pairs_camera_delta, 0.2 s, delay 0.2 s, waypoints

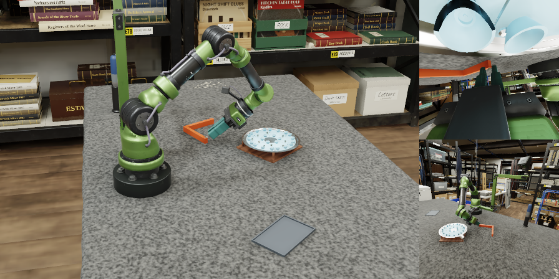R 12 -22 1765, -75 61 25, 5 43 -90, 13. Camera 1534, 1 -90 -43

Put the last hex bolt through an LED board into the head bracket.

position x=-2 y=+13 z=+3 rotation rx=-0.1 ry=+8.3 rz=+7.6
